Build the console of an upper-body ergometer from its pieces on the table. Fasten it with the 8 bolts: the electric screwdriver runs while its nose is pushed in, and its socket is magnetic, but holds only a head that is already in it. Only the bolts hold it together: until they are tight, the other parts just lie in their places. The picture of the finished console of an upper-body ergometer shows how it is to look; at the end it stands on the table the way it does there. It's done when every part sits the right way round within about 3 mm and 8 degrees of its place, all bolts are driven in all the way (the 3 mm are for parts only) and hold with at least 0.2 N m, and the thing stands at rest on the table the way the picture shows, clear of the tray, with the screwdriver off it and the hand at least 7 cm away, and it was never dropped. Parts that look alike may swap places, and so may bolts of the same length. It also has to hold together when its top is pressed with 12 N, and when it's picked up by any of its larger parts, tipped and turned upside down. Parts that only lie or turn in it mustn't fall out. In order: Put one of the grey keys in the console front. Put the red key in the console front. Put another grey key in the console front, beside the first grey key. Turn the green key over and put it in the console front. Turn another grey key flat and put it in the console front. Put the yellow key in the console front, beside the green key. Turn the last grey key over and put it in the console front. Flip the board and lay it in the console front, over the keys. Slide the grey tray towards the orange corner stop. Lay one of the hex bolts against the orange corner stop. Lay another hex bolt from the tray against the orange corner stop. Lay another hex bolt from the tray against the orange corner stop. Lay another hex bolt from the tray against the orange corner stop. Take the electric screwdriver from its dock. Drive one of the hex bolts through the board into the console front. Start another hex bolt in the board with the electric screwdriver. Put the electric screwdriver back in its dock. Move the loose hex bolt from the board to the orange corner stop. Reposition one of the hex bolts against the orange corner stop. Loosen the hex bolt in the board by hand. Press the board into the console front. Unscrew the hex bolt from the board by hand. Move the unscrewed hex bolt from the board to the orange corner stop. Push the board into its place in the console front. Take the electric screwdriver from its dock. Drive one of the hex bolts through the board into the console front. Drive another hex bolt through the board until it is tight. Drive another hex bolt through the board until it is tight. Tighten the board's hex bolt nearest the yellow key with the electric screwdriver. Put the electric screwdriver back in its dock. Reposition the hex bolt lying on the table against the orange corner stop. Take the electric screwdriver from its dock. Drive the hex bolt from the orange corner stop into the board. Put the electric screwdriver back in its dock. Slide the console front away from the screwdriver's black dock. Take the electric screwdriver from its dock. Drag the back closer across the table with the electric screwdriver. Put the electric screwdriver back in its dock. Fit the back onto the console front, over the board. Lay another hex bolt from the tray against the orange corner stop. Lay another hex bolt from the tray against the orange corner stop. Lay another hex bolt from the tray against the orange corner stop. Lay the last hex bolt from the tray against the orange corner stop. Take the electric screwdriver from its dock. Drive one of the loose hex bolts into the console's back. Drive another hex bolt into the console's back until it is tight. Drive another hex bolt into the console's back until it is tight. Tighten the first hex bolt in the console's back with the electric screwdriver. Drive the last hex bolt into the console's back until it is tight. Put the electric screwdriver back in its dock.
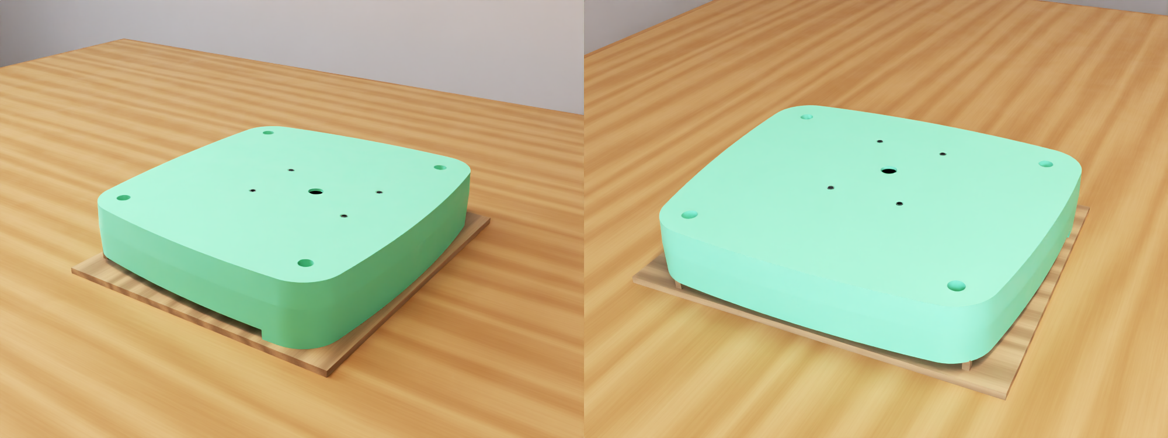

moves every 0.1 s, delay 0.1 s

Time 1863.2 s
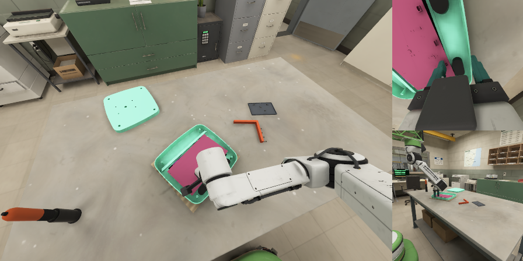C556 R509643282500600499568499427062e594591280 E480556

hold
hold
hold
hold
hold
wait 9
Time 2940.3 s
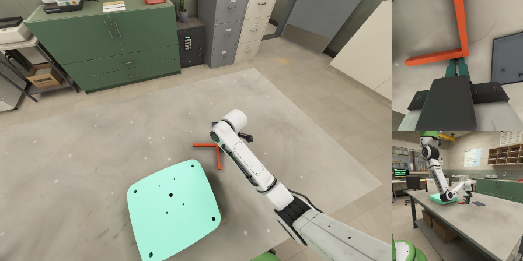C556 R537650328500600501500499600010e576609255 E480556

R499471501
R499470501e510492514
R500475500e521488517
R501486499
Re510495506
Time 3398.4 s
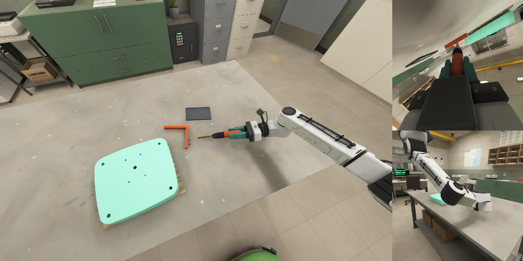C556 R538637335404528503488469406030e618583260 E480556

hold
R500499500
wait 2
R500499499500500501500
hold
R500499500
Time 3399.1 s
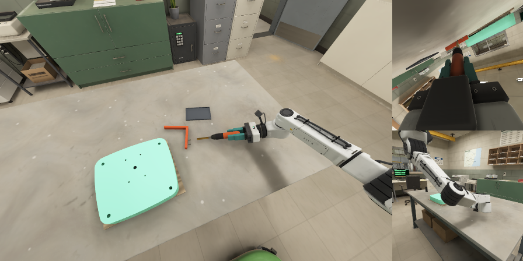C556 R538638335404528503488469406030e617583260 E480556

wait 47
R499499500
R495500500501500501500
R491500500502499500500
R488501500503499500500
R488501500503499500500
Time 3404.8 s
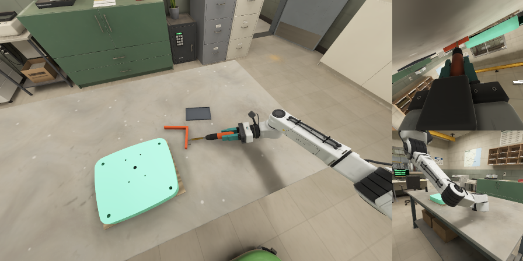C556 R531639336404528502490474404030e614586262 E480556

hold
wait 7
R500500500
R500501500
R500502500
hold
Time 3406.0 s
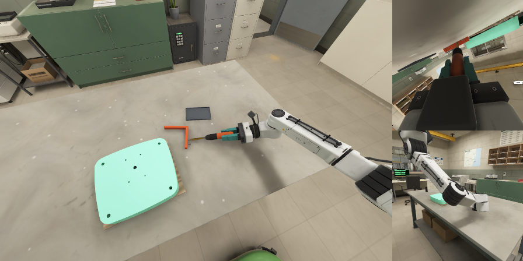C556 R531640336404528502490474404030e615584263 E480556

R500501499
R500501499
R500502500
R500502500
R500499500500500500500
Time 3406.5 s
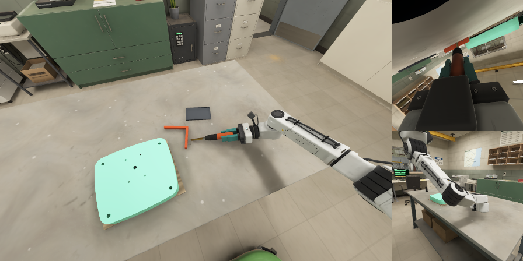C556 R531641336404527502490474404030e613586263 E480556

hold
hold
hold
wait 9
R499499500500500499500
R498500500
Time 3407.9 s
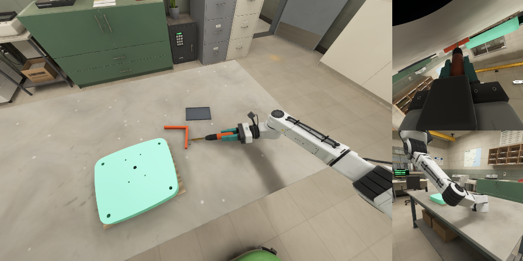C556 R531641336404528502490474404030e614585263 E480556

R498501500
R498501500
R497500500
R498500500
hold
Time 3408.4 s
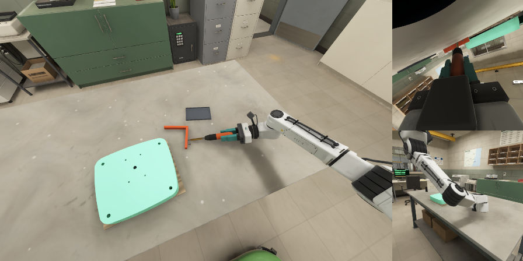C556 R530641336404528502490474404030e613586263 E480556

hold
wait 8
R499500500
R497500499
R496500499
R496500499
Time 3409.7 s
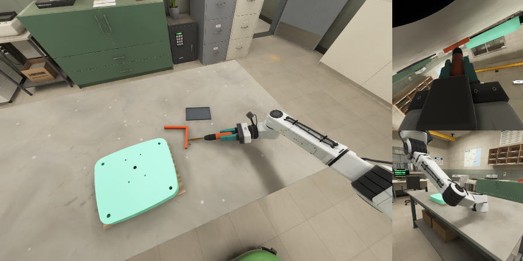C556 R529641336404528502490474404030e613586263 E480556

hold
hold
R498500500
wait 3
R501499500
R505498500
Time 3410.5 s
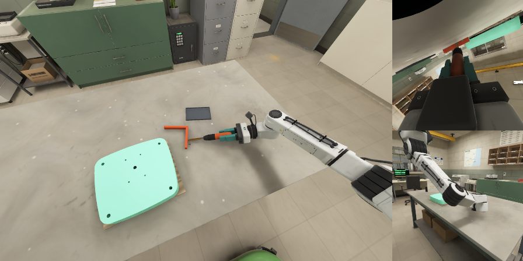C556 R528641336404528502490474404030e613586263 E480556

R511497500
R516495500
R516494500
R514494500
R509496499
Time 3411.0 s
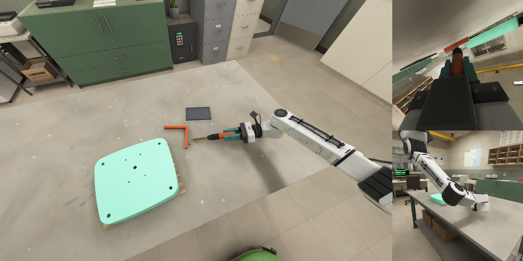C556 R534639336404529502490474404030e616584262 E480556

R504497500500500501500
hold
hold
hold
hold
hold
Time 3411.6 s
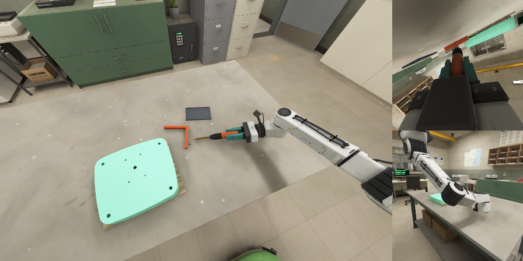C556 R536638336404529502490474404030e616584261 E480556

hold
hold
hold
hold
hold
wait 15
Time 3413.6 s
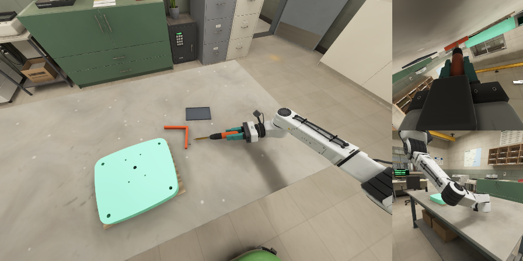C556 R536638336404529502490474404030e616584261 E480556

hold
hold
hold
hold
hold
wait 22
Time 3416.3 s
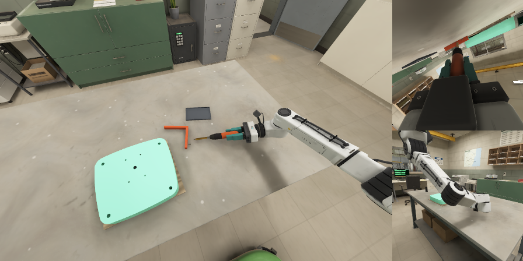C556 R536638336404529502490474404030e616584261 E480556

hold
hold
hold
hold
hold
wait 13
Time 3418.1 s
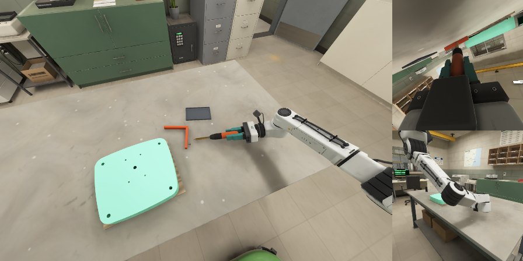C556 R536638336404529502490474404030e616584261 E480556

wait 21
R500498500
R500489500
R499477499501499500500
R490469493507497498500e516481499
R480467487512494495500
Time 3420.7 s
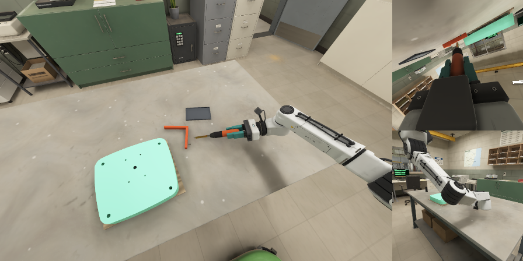C556 R535631335405530502491478403030e620579261 E480556

R473467480516492493500
R472468478518491492500
R471468477519491491500
R470468478519490491500
R469471478518489491500
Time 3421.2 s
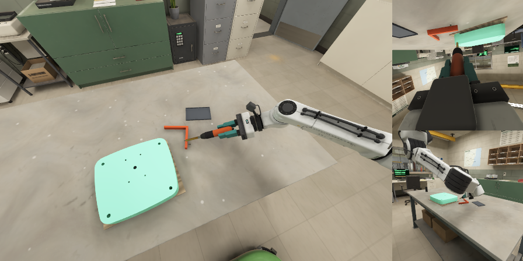C556 R521616325410544500504506400030e627567263 E480556

R469474479518489491500
R466475478519488491500
R464476477519487491500
R461480478519485491500
R460483480519483490500
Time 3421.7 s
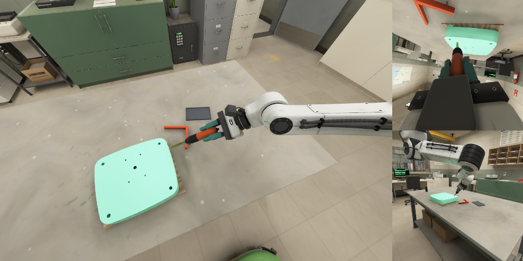C556 R502603313422562498532538413030e623542282 E480556

R458487481519482490500
R457489480519482490500
R458491478518481490500e452490539
R459490476518480489500
R461491474516479489500
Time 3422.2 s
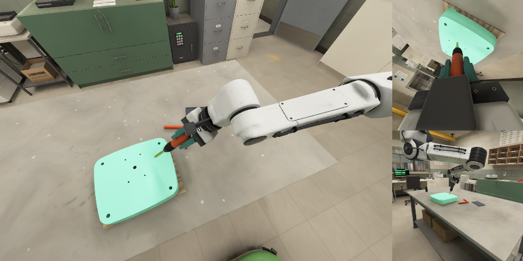C556 R480597302437578497566552446030e601537302 E480556

R462491472515479490500e436469531
R465493470514479490500
R467492467513478489500
R468492466512477489500
R467491466511477489500e426464505
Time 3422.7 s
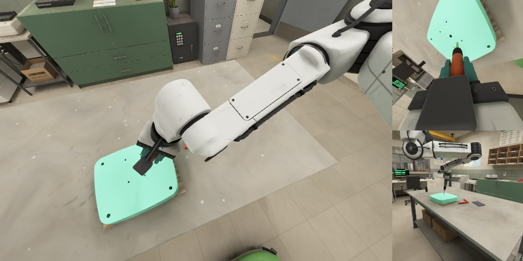C556 R463594288454589497588545485030e574524313 E480556

R467493466510476489500
R467494466509475489500
R467496468508475490500
R466495470507475490500e433481480
R464497472506475489500
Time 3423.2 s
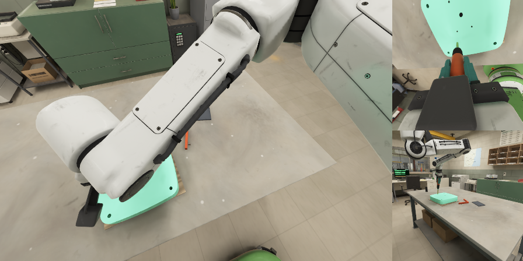C556 R445593271474597497591525532030e536510312 E480556

R463499473505474489500
R464500474504475489500
R466500474504476490500
R472499478503480492500
R480498485502486495500e469503477
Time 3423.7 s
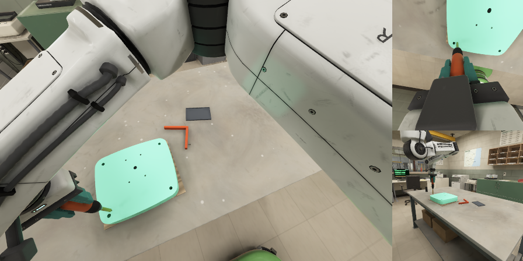C556 R427593257496600498571504570030e504508298 E480556

R490498493501493497500
R496498497
hold
hold
hold
R501499500
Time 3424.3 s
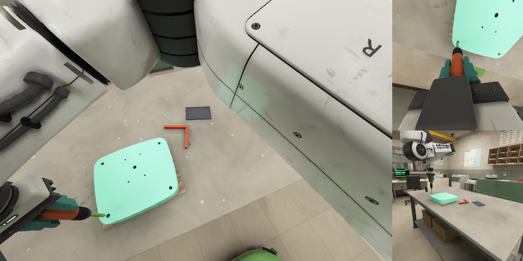C556 R423591254500600499564501576030e496508292 E480556

hold
hold
hold
hold
hold
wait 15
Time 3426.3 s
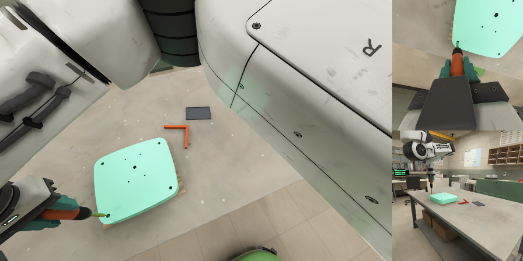C556 R423591254500600499565501576030e496508292 E480556

hold
hold
hold
hold
hold
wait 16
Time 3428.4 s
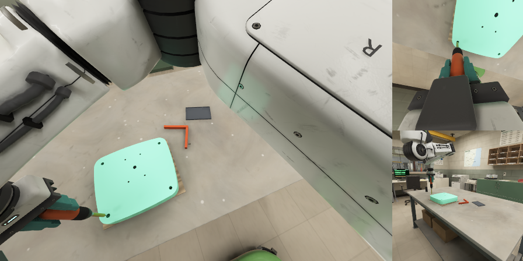C556 R423591254500600499565501576030e496508292 E480556

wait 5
R500500500
R501504500501499499500
R502509499
R501510499
R501508500
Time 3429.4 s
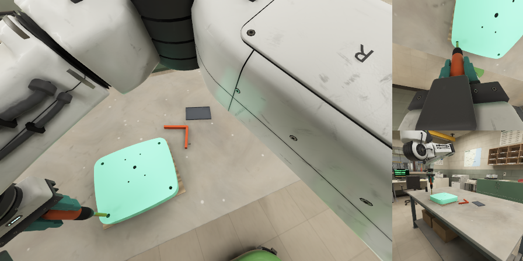C556 R423593254501600500564500577030e496509292 E480556

R500504500
hold
hold
hold
hold
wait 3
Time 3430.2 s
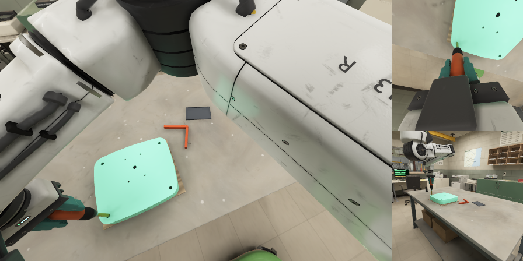C556 R423596254501600500564500577030e495511292 E480556

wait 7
R500499499
hold
R501500499
R501501499
hold
R500501500
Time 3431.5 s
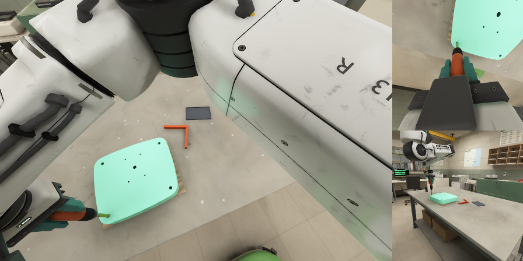C556 R423597254501600500564500577030e495511292 E480556

R500501500
R501501500
R501501499
R501501500
R500501500
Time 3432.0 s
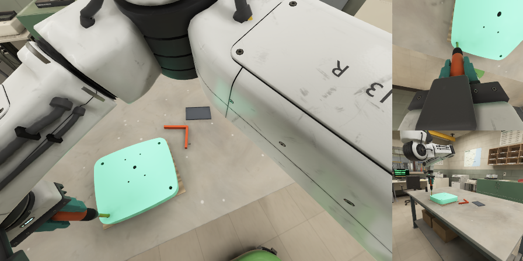C556 R423598254501600500564500577030e495512292 E480556

R500501500
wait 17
R500499500
R499499500
hold
hold
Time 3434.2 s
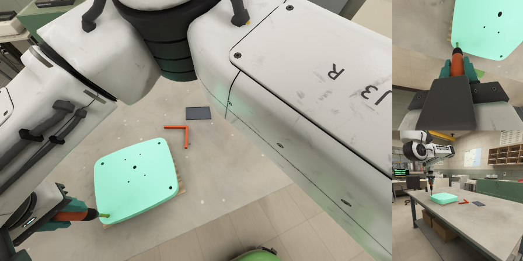C556 R423598254501600500564500577030e495512292 E480556

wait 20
R500499501
hold
hold
hold
hold
hold
hold
hold
hold
hold
hold
hold
hold
R500499499
hold
hold
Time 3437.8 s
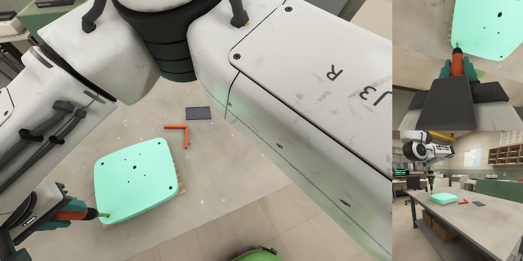C556 R423599254501600500564500577030e495513292 E480556

R501500500
hold
R501500500
R500500500
hold
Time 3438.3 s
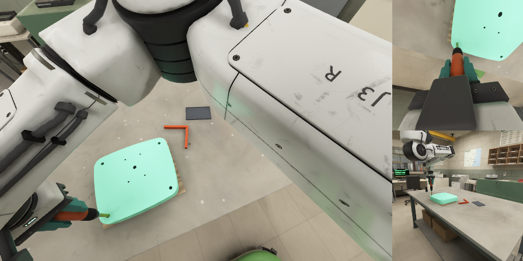C556 R423599254501600500564500577030e495513292 E480556

R500500500
R500500500
R500500500
R500500500e499497499
R500500500
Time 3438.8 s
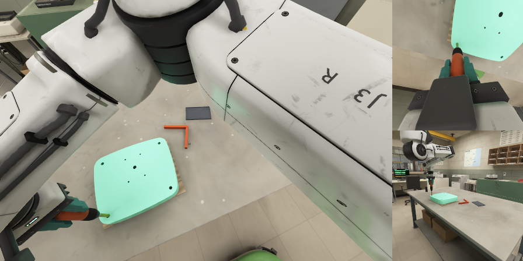C556 R423600254501600499564500577030e494513292 E480556

R500500500
R500501500
hold
R500499500
hold
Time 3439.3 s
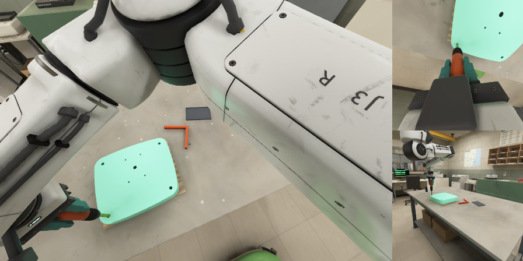C556 R423601254501600499564500577030e494514292 E480556

hold
hold
hold
hold
hold
